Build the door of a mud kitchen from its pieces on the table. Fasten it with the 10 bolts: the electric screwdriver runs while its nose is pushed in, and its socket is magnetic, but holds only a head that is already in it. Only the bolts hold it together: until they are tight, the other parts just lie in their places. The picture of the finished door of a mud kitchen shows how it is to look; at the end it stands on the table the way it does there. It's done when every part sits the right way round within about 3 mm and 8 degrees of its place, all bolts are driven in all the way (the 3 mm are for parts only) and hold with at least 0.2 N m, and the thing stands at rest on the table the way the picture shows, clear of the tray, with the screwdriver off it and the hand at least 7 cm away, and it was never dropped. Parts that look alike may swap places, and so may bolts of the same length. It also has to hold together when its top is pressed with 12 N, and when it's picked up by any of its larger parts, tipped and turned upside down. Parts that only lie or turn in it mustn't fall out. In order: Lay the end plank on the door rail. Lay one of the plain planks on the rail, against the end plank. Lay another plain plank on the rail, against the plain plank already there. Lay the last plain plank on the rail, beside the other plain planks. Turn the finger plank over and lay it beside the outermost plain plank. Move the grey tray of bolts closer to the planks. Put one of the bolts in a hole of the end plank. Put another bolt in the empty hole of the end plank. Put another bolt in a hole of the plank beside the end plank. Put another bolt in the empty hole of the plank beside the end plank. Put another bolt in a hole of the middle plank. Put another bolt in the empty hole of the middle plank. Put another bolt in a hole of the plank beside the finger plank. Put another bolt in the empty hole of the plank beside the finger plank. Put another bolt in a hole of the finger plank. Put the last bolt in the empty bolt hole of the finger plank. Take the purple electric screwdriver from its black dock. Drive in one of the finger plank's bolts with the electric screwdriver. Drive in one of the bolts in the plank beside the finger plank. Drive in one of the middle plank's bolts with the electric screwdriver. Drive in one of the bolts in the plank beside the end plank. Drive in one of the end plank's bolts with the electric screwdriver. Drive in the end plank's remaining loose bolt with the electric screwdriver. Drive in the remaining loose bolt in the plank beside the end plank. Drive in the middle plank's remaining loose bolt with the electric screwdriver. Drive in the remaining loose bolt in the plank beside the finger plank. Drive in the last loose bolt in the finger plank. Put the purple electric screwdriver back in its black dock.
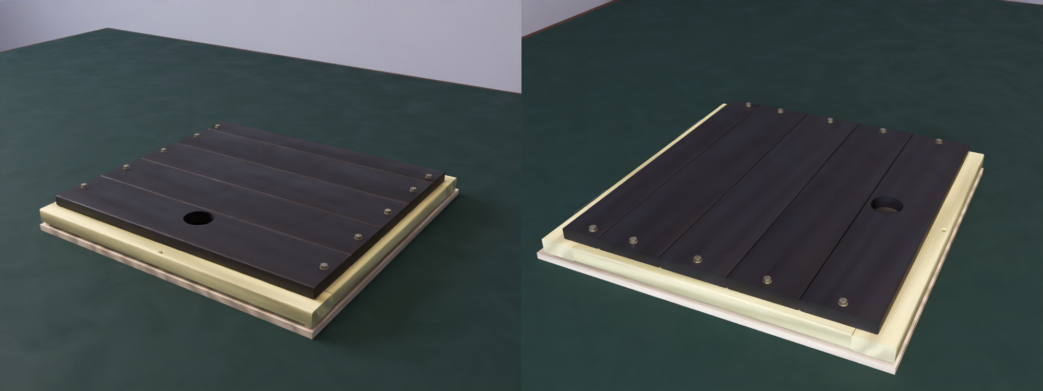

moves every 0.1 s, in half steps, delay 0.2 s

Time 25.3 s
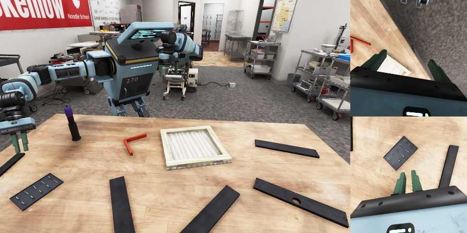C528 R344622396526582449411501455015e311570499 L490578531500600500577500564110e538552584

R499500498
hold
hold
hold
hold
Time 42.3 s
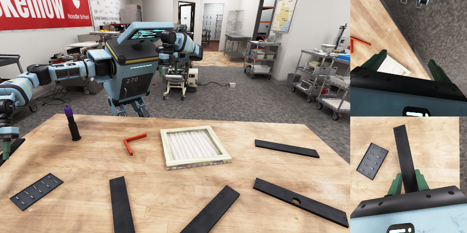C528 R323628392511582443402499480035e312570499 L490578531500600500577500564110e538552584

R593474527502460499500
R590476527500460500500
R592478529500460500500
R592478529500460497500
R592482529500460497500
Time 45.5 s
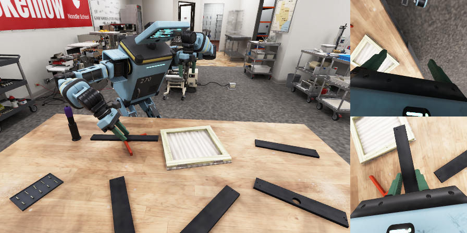C528 R451617415557582498498500400035e366573472 L523578535500600500570500571110e566551592

B543535529
B540533527
B536530524
B531526521
B526520517
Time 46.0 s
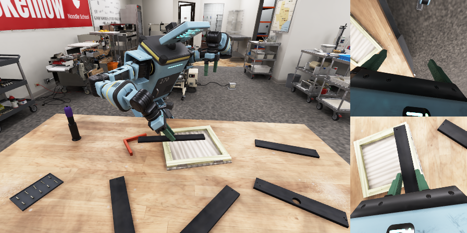C528 R502617416557582505509500400035e412573463 L561578542500600500562500579110e597551604

B519515512
B512509507
hold
hold
hold
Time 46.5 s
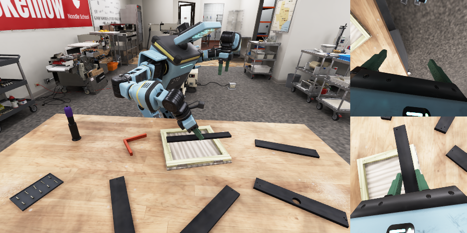C528 R529617418556582508514500401035e436573461 L581578548500600500557500582110e613551612

R498500501
hold
hold
hold
hold
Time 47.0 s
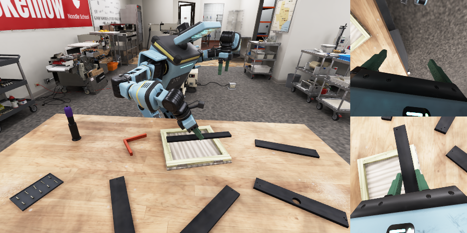C528 R528617419557582508514499401035e435573461 L580578548500600500557500582110e612551612

hold
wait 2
R500506500
R500516500
R501528502500498500500
R503540500
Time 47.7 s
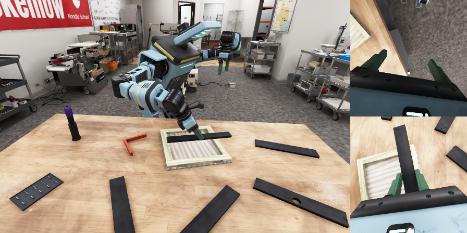C528 R529618419557582508514499401035e436573461 L580578548500600500557500582110e613551612

R503546500
R500548500
R500540500502498499500
R500528500
R500516500500500500500
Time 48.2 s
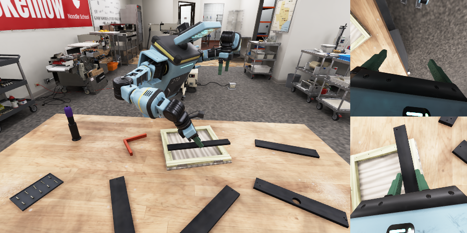C528 R529629419557582509516500401035e437575460 L580578548500600500557500582110e613551612

hold
hold
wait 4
R500502500
R500508500
R502516499
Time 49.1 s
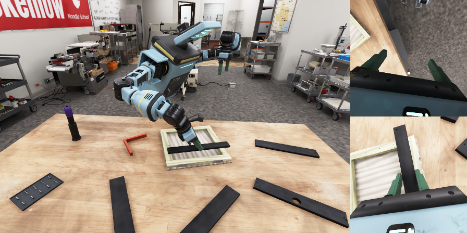C528 R529632419557582509516500401035e437576460 L580578548500600500557500582110e613551612

R500526497
R499532498498502501500
R499530498
R500526500
R500518500
